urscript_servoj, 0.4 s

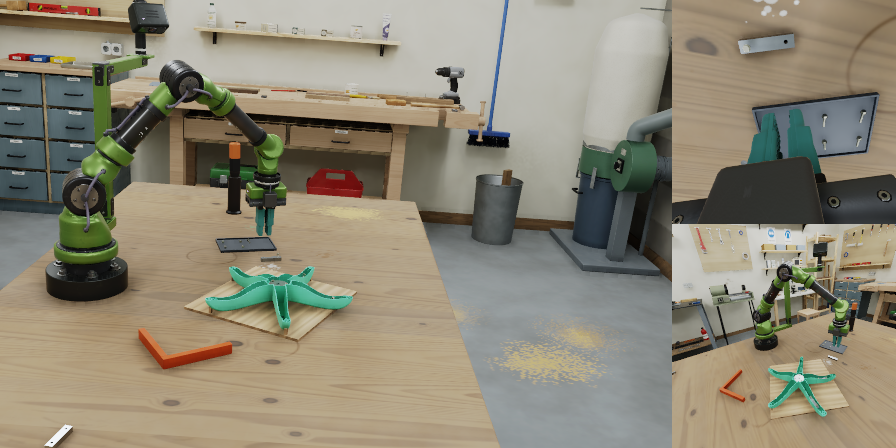R joints -21 36 23 95 -28 58 100, 352 293 63, -3 6 -100, -93 -37 0, 12. Camera 527 -1404 626, 1 95 -30, 100 2 7
servoj([-0.3673, 0.6314, 0.3985, 1.6666, -0.4860, 1.0185, 1.7514])
rq_move(222)

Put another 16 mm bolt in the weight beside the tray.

servoj([-0.7694, 0.7423, 0.2315, 1.4705, -0.8722, 1.3828, 1.9573])
